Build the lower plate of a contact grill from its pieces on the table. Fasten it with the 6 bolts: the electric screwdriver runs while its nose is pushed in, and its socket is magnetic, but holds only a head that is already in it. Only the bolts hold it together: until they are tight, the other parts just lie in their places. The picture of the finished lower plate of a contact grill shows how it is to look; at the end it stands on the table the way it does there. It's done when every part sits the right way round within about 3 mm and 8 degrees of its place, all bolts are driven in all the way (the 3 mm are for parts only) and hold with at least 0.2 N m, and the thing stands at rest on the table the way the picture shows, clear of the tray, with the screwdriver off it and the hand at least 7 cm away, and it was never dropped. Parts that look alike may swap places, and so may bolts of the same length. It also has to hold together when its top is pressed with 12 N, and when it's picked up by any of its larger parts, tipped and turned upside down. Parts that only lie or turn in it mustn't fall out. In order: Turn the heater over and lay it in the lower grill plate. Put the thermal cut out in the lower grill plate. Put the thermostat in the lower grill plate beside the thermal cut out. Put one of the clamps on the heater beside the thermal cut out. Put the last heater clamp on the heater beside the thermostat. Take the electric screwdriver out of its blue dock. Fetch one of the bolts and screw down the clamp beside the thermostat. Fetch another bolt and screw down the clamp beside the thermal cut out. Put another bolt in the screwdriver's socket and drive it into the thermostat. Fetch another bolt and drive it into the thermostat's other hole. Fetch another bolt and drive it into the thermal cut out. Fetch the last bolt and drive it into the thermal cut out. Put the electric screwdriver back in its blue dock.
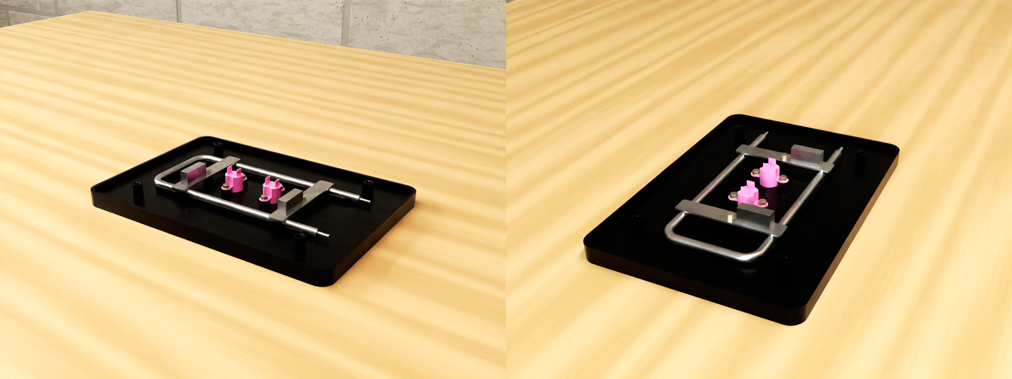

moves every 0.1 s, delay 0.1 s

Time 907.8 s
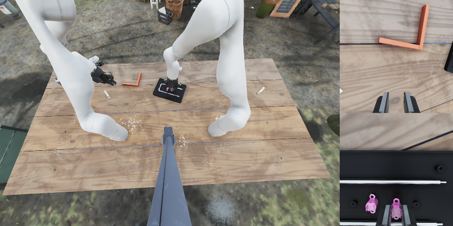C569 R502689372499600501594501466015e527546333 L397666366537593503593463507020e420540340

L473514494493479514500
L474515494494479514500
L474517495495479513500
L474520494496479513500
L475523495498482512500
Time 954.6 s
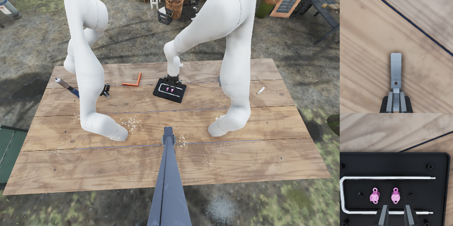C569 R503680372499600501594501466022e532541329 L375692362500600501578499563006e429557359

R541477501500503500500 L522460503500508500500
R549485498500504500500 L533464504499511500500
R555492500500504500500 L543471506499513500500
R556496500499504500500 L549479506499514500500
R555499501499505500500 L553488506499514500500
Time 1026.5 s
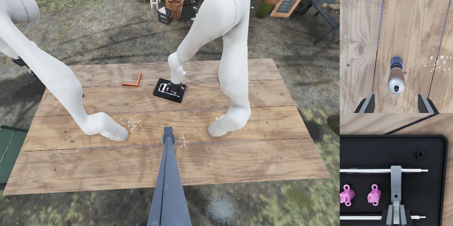C569 R508692365500600500594500466007e530544333 L318637362500600499520499402058e392541339

hold
hold
R500497500
R500490500
R499484500
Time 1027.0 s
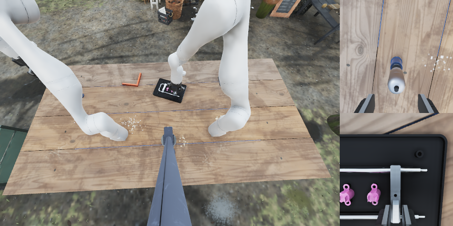C569 R508691364500600500594500466016e530544333 L318637362500600499520499402058e392541339

R499482500
R500485500
R500488500
R500493499
hold
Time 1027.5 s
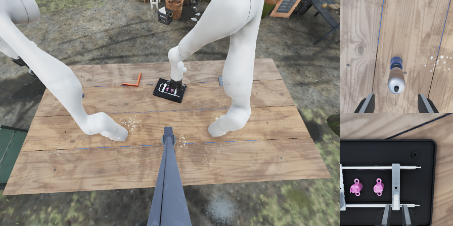C569 R508683364499600500594501466016e534540328 L318637362500600499520499402058e392541339

hold
hold
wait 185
R501496501
R502489502
R509481504500499500494
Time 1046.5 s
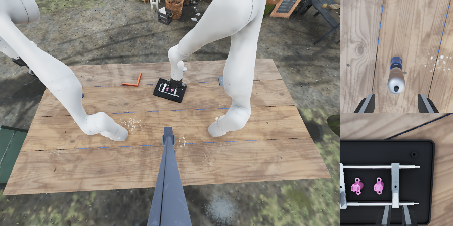C569 R508682365500600500594500466016e535539327 L318637362500600499520499402058e392541339

R521476506500497499500
R535478511500496500500
R545485514500494500500
R551493516499493500500
R552497516500492500500
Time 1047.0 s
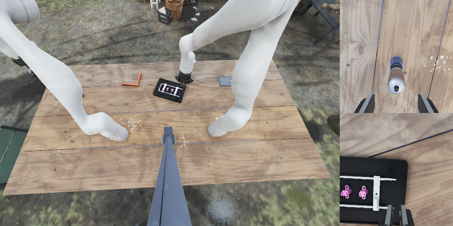C569 R524672369500600500596500473010e547534324 L318637362500600499520499402058e392541339

R554500517500492500500
R556501515500492500500
R556501516500492500500
R554502516500492500500
R554504517500493500500
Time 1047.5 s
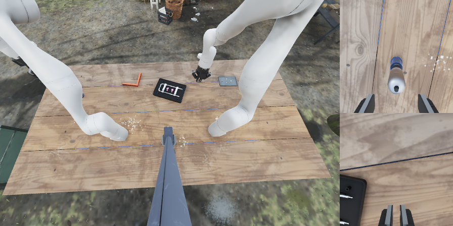C569 R553672378499600500599501488010e561532329 L318637362500600499520499402058e392541339

R555507516500493499500
R555508516500492499500
R554507516500492500500
R555508516500492500500
R554509517501492500500
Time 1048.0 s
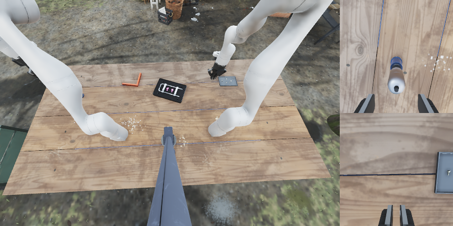C569 R582675387499600500600501502010e574534337 L318637362500600499520499402058e392541339

R552513516501493500500
R548517514501494500500
R538522510500495500500
R526525506500497500500
R514523504
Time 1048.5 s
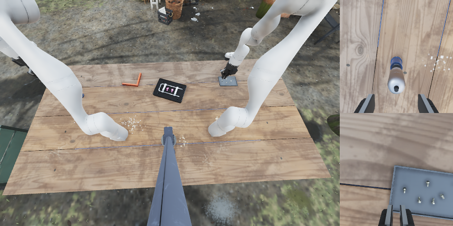C569 R605683393499600500599501513010e590541347 L318637362500600499520499402058e392541339

R506519501
R502512500501500499500
hold
hold
hold
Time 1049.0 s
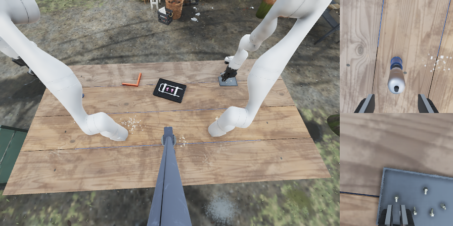C569 R609692394499600500599501514010e594546353 L318637362500600499520499402058e392541339

hold
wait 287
L500501500
R500502500 L500506500
R500504500 L500514500500500499500
R499506499 L500519500
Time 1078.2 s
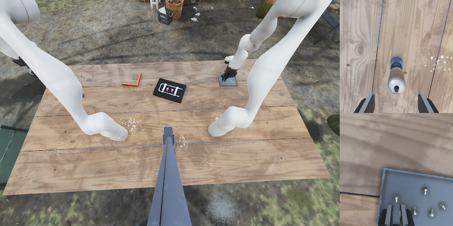C569 R609691394499600501599500514010e594546353 L318638362500600499520499402058e392541339

R499506499 L499521499500500499500
R499506499 L499521500
R500506499 L499522500
R500505499 L500521500
R500504499 L501520499
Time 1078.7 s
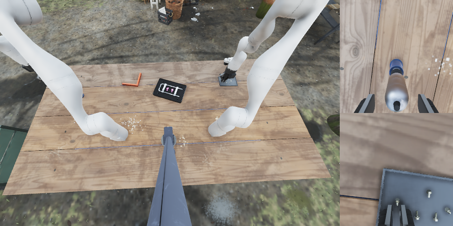C569 R609694394499600500599501514010e594547355 L317649362502600499520499402058e389544343

R500503500 L501516500e496502501
R500503500500500500490 L500513500
L500509499
L500506499
L500503500
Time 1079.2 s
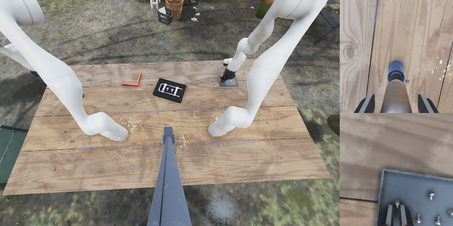C569 R609696394499600500599501514003e595548356 L318657362502600499520499402058e388546345

hold
hold
L500500500500500500460
L500500500500500500460
L500500500500500500460
L500500500500500500460
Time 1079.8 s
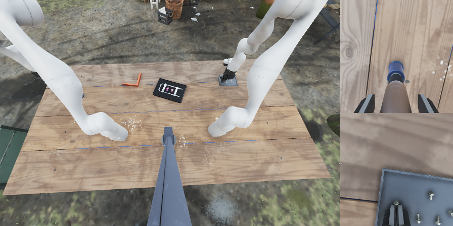C569 R609696394499600501599500514002e595548356 L317658362501600499520499402055e387546345

L500500500500500500466
hold
hold
hold
hold
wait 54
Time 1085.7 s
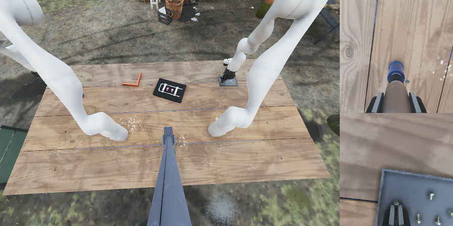C569 R609696394499600501599500514002e595548356 L317658362501600499520499402034e387546345

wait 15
R500497500 L500496500
R499489499 L500489500
R493480500501498502500 L500476500
R481474501502495507500e502484478 L499463499
R470475501504491511500 L499454499
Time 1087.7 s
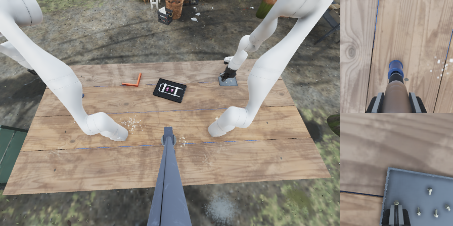C569 R606690393497600501599502517002e594546353 L318652362501600499520499402034e388545344

R464480502506488514500 L499451500
R461486501508486517500 L503452504
R458489503510485518500 L516456505500501500500
R456491503511485518500 L530463506
R458495504512486517500 L539475508500503500500
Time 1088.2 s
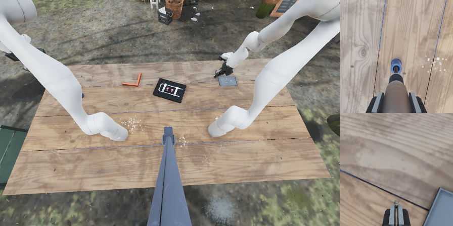C569 R586682395471595511588523541002e605541341 L322628363501600500519500402034e393539336

R461497504512487517500 L543484509500504500500
R461498504513487517500 L547491510500504499500
R460497503515487516500 L549494512500505500500
R458495502516488516500 L550497512500506500500
R456494502517488517500 L552498512500506500500
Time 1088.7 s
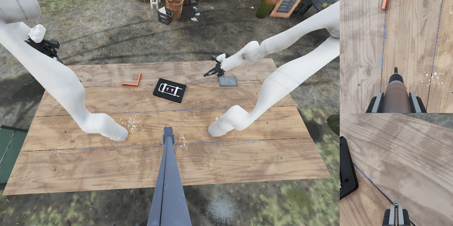C569 R565680396443579520567531567002e628551339 L346621368501600500512500401034e409532325

R455494502518489517500 L554498511500506499500
R456494502519490517500 L557498510500507499500
R456495502520491516500 L557499509500507500500
R455495502521492516500 L557499510500506500500
R455496503521493515500 L555499511500506500500
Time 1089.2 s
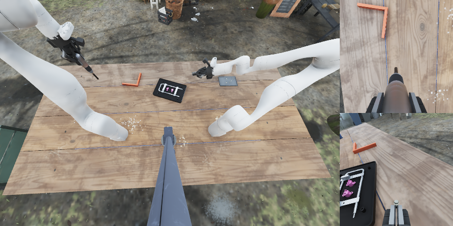C569 R542677398419552528544521587002e659586340 L375621373501600500500500400034e418527310

R458498505520495514500 L553499511500506499500
R462499505516497511500 L552499511500506499500
R465498505511498508500 L554500512500506499500
R473498505506499504500 L555500513500506500500
R482501503502500502500 L555502512500507500500
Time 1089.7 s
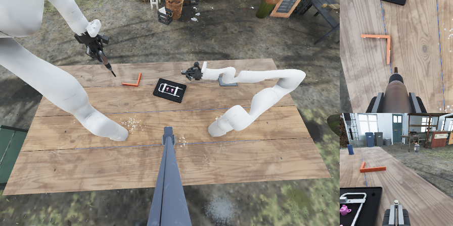C569 R522676400409527532534503594002e666633347 L403621379501600500490500401034e422526305

R491501502 L556502511500507500500
L556501511500506500500
L557501511500506499500
R500501500 L556501510500506499500
L554501510501506500500
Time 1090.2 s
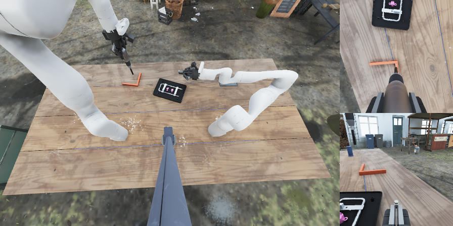C569 R518677401409526533534502594002e663639350 L433623385501600499478499402034e431528308

L553501511501507500500
L553501512500507500500
L555499513500506499500
L556499512500506499500
L552500512500506500500
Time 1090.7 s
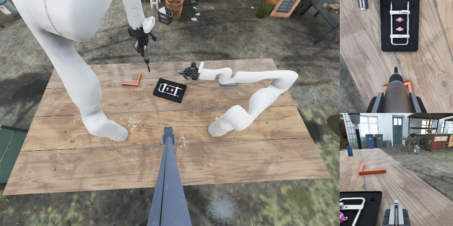C569 R518677401409526533534502594002e663639350 L462623391501600499467500406034e443533314

L552501510500506500500
L553502510500506500500
L554501511501506500500
L554501512501506499500
L553502511500505499500
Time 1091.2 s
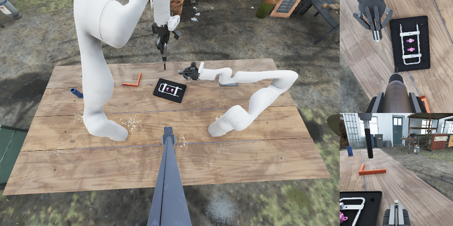C569 R518677401409526533534502594002e663639350 L490624396500600499457499410034e459543324

L549504511500504500500
L541506510
L532505508
L519507506
L508510502
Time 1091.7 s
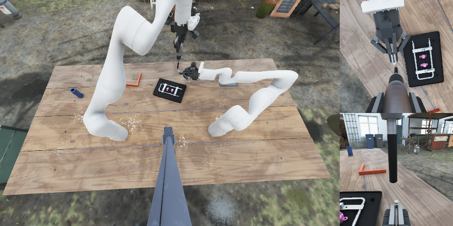C569 R518677401409526533534502594002e663639350 L512626401500600499452499412034e471559335

L502508501
hold
L500498500
hold
hold
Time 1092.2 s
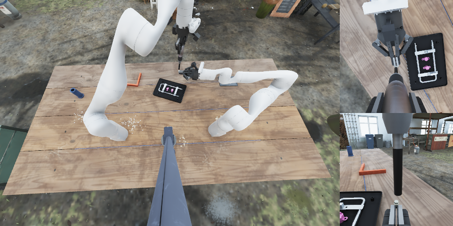C569 R518677401409526533534502594002e663639350 L513629401500600499453500412034e473560336

hold
hold
hold
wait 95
L500500500
L500503499
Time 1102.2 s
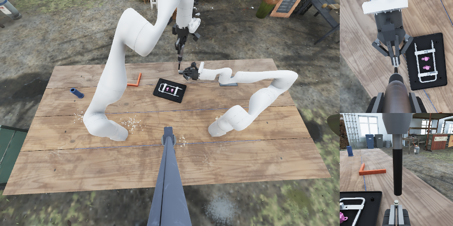C569 R518677401409526533534502594002e663639350 L513629401500600499453500412034e473560336

L500504499
R500499500 L500504498
L500503499
L500503500
L500502500
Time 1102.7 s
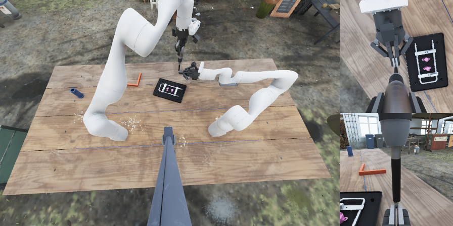C569 R518676401409526533534502594002e663639350 L513631401500600500452500412034e473560335

L500502500
hold
L501500500
hold
L500500501
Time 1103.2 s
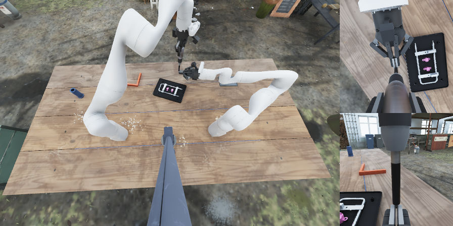C569 R518676401409526533534502594002e663639350 L513632401500600499453499412034e473560335

L499500501
L497499501
L498499499
L499499498
L501500499
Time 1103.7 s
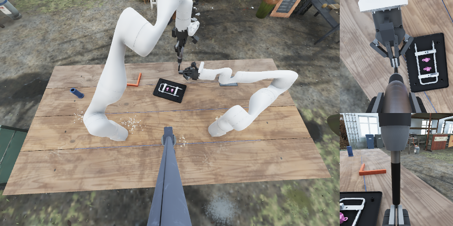C569 R518677401409526533534502594002e663639350 L513632401501600499453500412034e473559334

L501500501499500500500
L500499502499503500500
L500499501499507500500
L501499500500510500500
L500500500500510500500
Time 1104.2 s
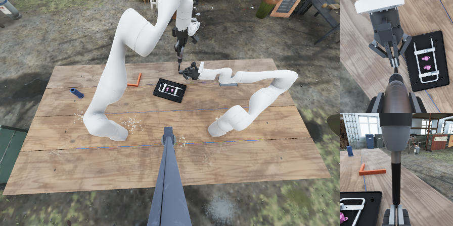C569 R518676401409526533534502594002e663639350 L513632401500600498447499415034e473560335

L500499500500510500500
L500499500500510500500
L500499500500510500500
L500499500500510500500
L500499500500510500500
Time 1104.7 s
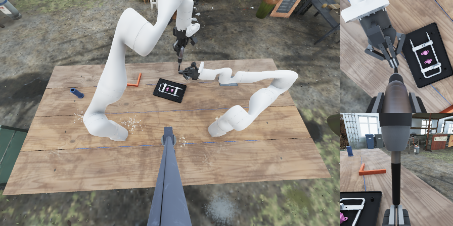C569 R518677401409526533534502594002e663639350 L513633401500600499432499427034e472560336

L500499500500511500500
L500499500500511500500
L500499500500510500500
L500500500500506500500
L500501500500500500500
